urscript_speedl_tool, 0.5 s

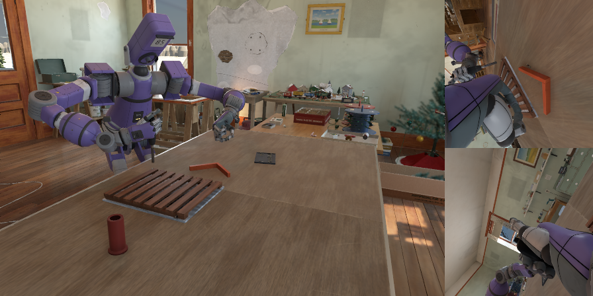R -244 251 1216, 51 -29 81, 84 -7 -54, 0, tips 67 95 79, 21 35 78, 5 30 66, -11 30 65. L 29 354 1276, 34 46 -82, 93 -29 22, 0, tips 18 -41 107, 19 -53 108, 7 -45 63, -10 -43 56. Base. Camera 1237, 1 29 96, 100 -2 0

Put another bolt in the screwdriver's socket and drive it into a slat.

speedl(in_tool([0.061, 0.146, 0.117, -0.03, 0.23, 0.01]), a=5) # right
rq_move(255) # right
set_thumb([0.000, 0.000, 0.000]) # right
set_index([0.000, 0.000, 0.000]) # right
set_middle([0.000, 0.000, 0.000]) # right
set_ring([0.000, 0.000, 0.000]) # right
speedl(in_tool([0.000, 0.000, 0.000, 0.00, 0.00, 0.00]), a=5) # left
rq_move(255) # left
set_thumb([0.000, 0.000, 0.000]) # left
set_index([0.000, 0.000, 0.000]) # left
set_middle([0.000, 0.000, 0.000]) # left
set_ring([0.000, 0.000, 0.000]) # left
set_base([0.000, 0.000, 0.000])
